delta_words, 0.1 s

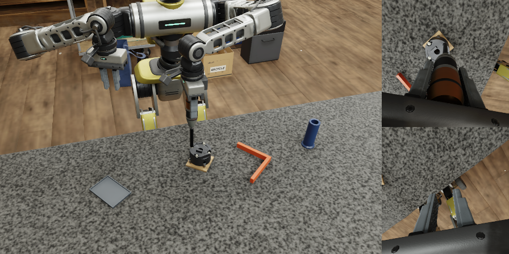R -246 574 896, 0 100 0, -98 0 18, 24. L 7 622 833, 1 100 0, -22 0 97, 38. Base. Camera 842, 0 64 77, 100 -1 0

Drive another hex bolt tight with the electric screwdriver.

R right 0 L down 5 tipaway 0 close 10 B500500500
